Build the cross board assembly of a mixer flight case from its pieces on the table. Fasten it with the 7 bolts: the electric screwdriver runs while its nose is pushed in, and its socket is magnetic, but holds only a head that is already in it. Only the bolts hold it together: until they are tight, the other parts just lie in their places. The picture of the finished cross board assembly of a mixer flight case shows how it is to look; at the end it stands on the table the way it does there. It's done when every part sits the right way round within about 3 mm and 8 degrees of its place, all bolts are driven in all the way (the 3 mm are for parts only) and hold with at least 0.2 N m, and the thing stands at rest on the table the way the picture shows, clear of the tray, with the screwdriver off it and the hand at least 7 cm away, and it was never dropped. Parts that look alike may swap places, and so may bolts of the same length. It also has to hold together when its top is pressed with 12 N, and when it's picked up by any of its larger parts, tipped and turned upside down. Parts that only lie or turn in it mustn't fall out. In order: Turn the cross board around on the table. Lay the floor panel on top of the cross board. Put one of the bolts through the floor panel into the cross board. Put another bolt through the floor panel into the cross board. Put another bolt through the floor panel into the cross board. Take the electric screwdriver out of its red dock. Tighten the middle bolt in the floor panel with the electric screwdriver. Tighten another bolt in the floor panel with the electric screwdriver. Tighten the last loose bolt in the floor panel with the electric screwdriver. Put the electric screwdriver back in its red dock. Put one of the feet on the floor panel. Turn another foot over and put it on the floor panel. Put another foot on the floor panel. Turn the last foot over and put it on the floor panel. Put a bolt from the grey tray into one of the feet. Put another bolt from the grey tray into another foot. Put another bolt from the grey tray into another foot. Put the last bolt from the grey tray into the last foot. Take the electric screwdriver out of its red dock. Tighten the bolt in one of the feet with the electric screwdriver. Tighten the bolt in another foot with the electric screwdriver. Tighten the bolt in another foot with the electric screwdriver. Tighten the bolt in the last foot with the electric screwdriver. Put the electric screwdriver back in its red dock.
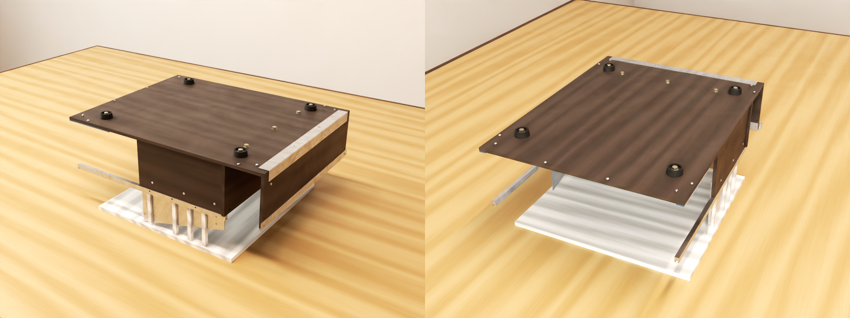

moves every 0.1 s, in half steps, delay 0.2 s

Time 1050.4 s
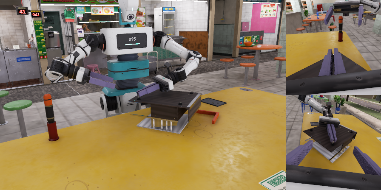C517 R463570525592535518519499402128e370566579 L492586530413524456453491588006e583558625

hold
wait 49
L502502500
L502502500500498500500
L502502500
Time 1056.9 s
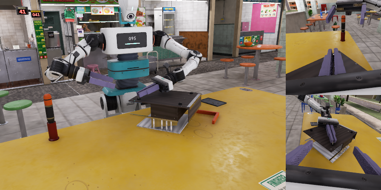C517 R463570525592535518519500402128e370565580 L492587530416524451448491585006e584557627

L500500500500498500500
L500500500500498500500
L500502500500496500500
hold
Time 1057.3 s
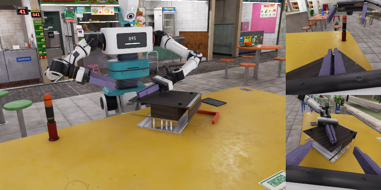C517 R463570525592535518519499402128e370565580 L492587530417524450446491584006e585557627

L500502500500498500500
hold
L500502500
L500502498
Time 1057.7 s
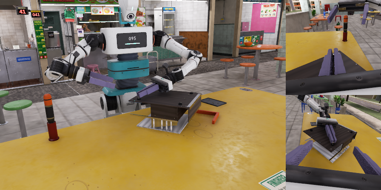C517 R463570525592535518519499402128e370565580 L492588529418524448444491583006e585558628

L498504498
hold
L500502498
hold
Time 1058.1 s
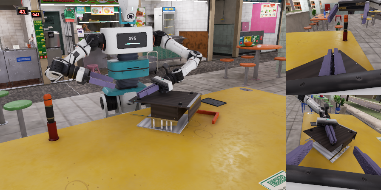C517 R463570525592535518519499402128e370565580 L492588529418524448444491583006e585558628

hold
L500500500
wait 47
L500500500500500500514
L500500500500500500506
hold
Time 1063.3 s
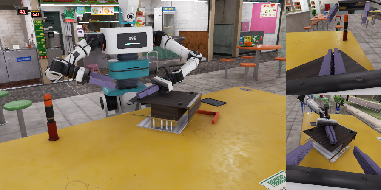C517 R463570525592535518519499402128e370565580 L492589529418524448444491583006e585558628

hold
hold
hold
hold
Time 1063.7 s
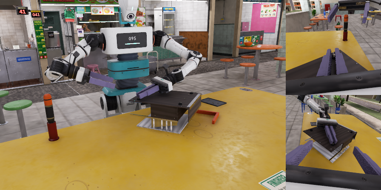C517 R463570525592535518519499402128e370565580 L492589529418524448444491583012e585558628

L500490500
L502476502
L513470509500500498500
L528476517499500494506
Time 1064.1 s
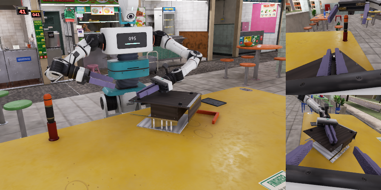C517 R463570525592535518519500402128e370565580 L492587529418524448444491583012e585558628

L545482527496502482500
L561484535490506469500
L575486541489510461496
L586486546489512459500
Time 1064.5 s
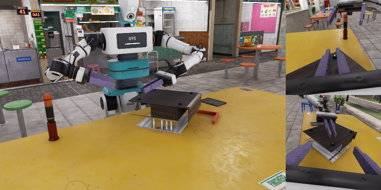C517 R463570525592535518519500402128e370565580 L500582534420530447445498583018e591550630

L590488550491514459500
L591490554491516459507
L593492555491518459500e525448557
Re500500498 L595496555493518459500
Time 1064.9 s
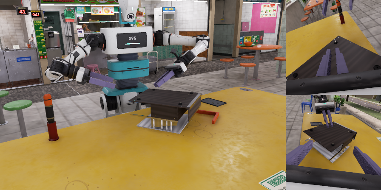C517 R463570525592535518519500402128e370565580 L518579544428549451455521587014e600534640

L595504555495520460500e516468552
Re500508496 L593516555495522460500
L593516553495524460500e509478545
L593526557497526460500
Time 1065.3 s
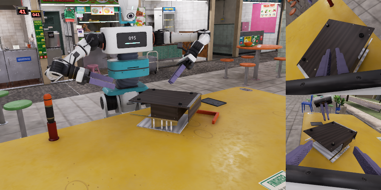C517 R463570525592535518519500402128e370565580 L536579554438564455472535589015e605525653

L593528555499528460500
L591538556501528460500
L591544556501528460500
L593550555501530462500
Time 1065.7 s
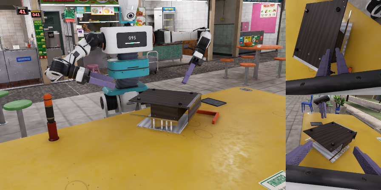C517 R463570525592535518519499402128e370564580 L559584568453581465505542590015e607522663

L591554554504530465500
L588556550506530465500
L586558548508530467500e499500510
L584560548508530469500
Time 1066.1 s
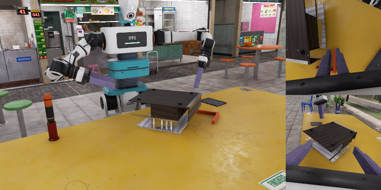C517 R463570525592535518519500402128e370565580 L579595579470592474536536586015e608523670

L584560546510530469500
L580560547511530471500
L576554543511530473500
L571548540513528472500
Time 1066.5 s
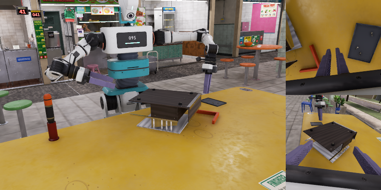C517 R463570525592535518519499402128e370564580 L597608590488598485562519576015e608524673

L554536530512520478500
L534526518507512487500
L523518511503506494500
L517514508
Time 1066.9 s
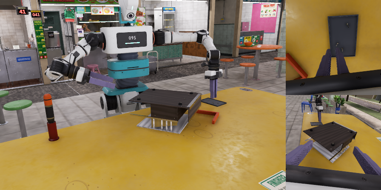C517 R463570525592535518519500402128e370564580 L610617597503600494576502565015e608526673

L509512505
L504512502
L500510500
L498506498
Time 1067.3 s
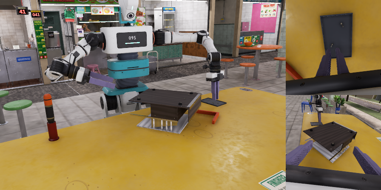C517 R463570525592535518519499402128e370564580 L614620599504600495577500563015e608527673

hold
hold
hold
hold
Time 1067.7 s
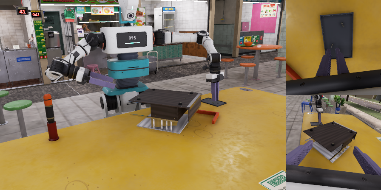C517 R463570525592535518519499402128e370564580 L613622599504600495577500563015e608528672

hold
hold
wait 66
L493506507
L486512516
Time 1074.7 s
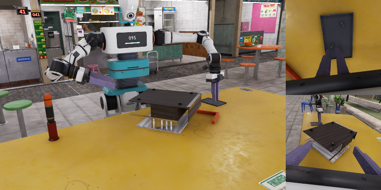C517 R463570525592535518519499402128e370564580 L613621599504600495577500564015e608528672

L484514520
L484514518
L489516511
L495516507
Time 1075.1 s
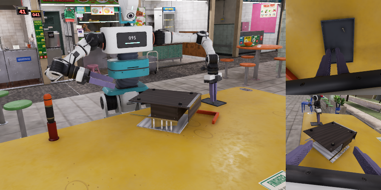C517 R463570525592535518519499402128e370564580 L611624602505600495577500564015e608528674

L498512502
L500508498
L500506498
hold
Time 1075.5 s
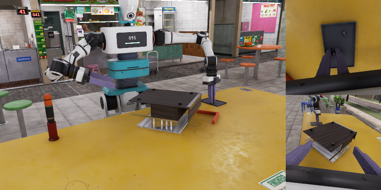C517 R463570525592535518519499402128e370564580 L610627603505600495577500564015e608529675

L500502500
L500504500500498500485
hold
hold
hold
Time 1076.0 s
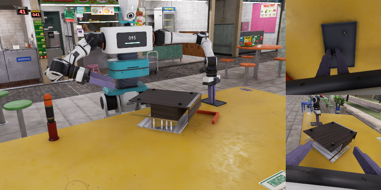C517 R463570525592535518519499402128e370564580 L610627603505600495577500564015e608529675

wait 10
L502502502
L502496502
L502490502
L500490500
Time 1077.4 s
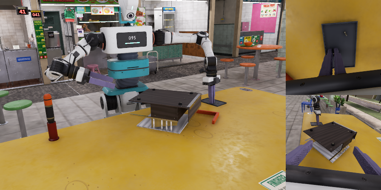C517 R463570525592535518519499402128e370564580 L609627603504600495577500564006e608529674

hold
L500504500
L500508500
L500508500
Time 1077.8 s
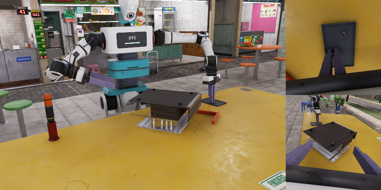C517 R463570525592535518519500402128e370564580 L610626603505600495577500564006e608529675

L500506500
hold
L500502500500500500514
L500502500500500500506
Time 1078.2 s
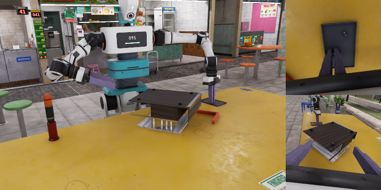C517 R463570525592535518519499402128e370564580 L610627603505600495577500564006e608529675

hold
hold
hold
hold
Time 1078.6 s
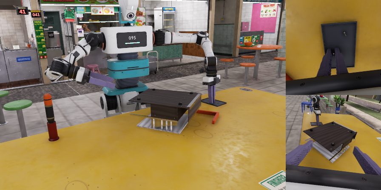C517 R463570525592535518519499402128e370564580 L610627603505600495577500564012e608529675

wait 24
L498500502
L496496504500502500500
L497496506
hold
L498502502
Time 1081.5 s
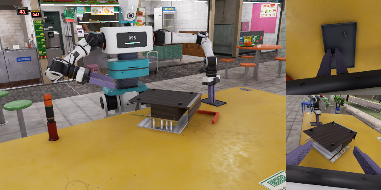C517 R463570525592535518519500402128e370564580 L609627604504600495577500564012e608529675

L500504500
L500504500
L500504500
L500502500500500500488
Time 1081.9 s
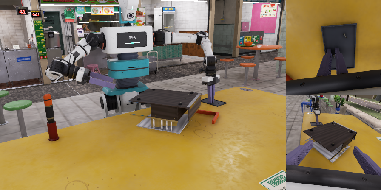C517 R463570525592535518519500402128e370564580 L609627604504600495577500563012e608529676

hold
hold
hold
hold
hold
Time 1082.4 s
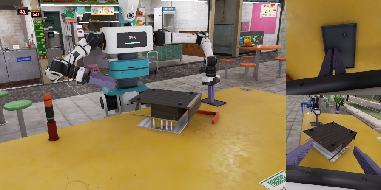C517 R463570525592535518519499402128e370564580 L609627604504600495577500563006e608529676

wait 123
L500490502
L500474500
L494460487
L485456478498498502500
L479460472493488507500
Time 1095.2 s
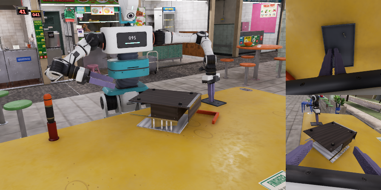C517 R463570525592535518519499402128e370564580 L609624604505600494577500564006e608528677

L478466468487478512500
L468458453482468518500
L458446434479462525500
L453440427479460527500
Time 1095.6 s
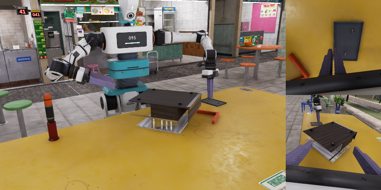C517 R463570525592535518519499402128e370564580 L604615597499599488569509572006e608527677

L451440423479460529500e500488486
L453440423481460530500
L454440421482460532500
L456442421484462534500
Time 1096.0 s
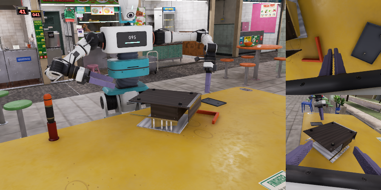C517 R463570525592535518519499402128e370564580 L594602581486595471540532586006e608525675

L456444421484462538500
L454450421487462540500
L454456421487464540500
L456460419489466542500e498500464
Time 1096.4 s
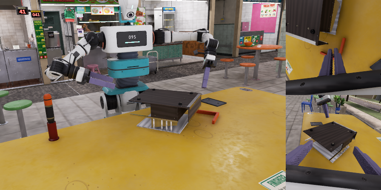C517 R463570525592535518519500402128e370564580 L584590564473585455503548588006e608525670

L454466417491468541500
L454472415491470543500
L451480413491472545500
L451488411493474547500
